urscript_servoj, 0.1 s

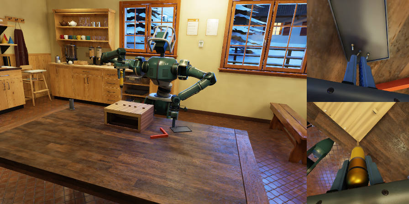R joints 124 71 -97 129 -66 102 7, 312 -269 1113, 0 0 -100, 80 -60 0, 31. L joints 85 48 -120 108 -105 59 163, 393 226 794, -1 0 -100, 99 14 -1, 7. Torso joints 414. Base. Camera 1799 502 1369, -92 -29 -27, -32 95 5
servoj([2.1557, 1.2339, -1.6995, 2.2602, -1.1478, 1.7729, 0.1244]) # right
rq_move(183) # right
servoj([1.4866, 0.8385, -2.1008, 1.8808, -1.8282, 1.0338, 2.8383]) # left
rq_move(239) # left
set_torso([0.414])
set_base([0.000, 0.000, 0.0000])

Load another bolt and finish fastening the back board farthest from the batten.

servoj([2.1308, 1.2437, -1.7103, 2.2760, -1.1777, 1.7509, 0.1229]) # right
rq_move(254) # right
servoj([1.4606, 0.8286, -2.1055, 1.8665, -1.8591, 1.0168, 2.8600]) # left
rq_move(235) # left
set_base([0.000, 0.000, -0.0001])
